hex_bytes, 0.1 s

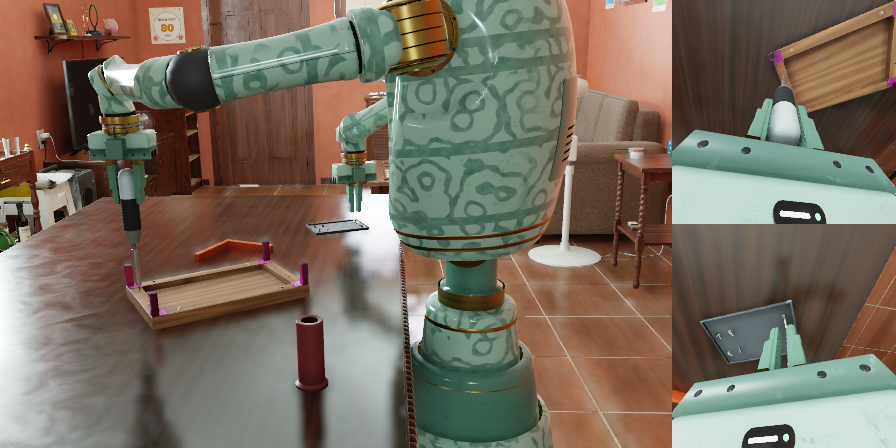R 39 434 1813, 0 100 -1, 95 0 31, 9. L -390 266 1245, 0 100 3, 100 0 -7, 32. Base. Camera 483, -1 26 97, 100 3 0

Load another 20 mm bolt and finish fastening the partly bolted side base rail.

800800800800800800E9680C7F97FC800800800CCD800800800
